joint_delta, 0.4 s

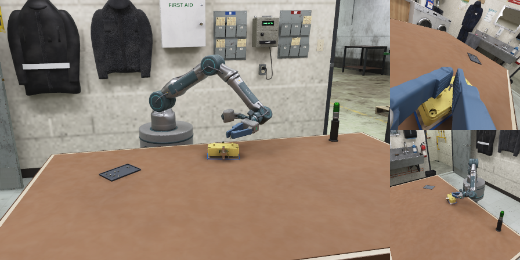R joints -81 52 85 -67 94 -47, 340 508 106, 86 -47 -20, -45 -88 13, 6. Torso joints 17. Base. Camera 1722 885 550, -89 -36 -28, -36 93 -2

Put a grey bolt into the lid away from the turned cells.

R474511479487499480494
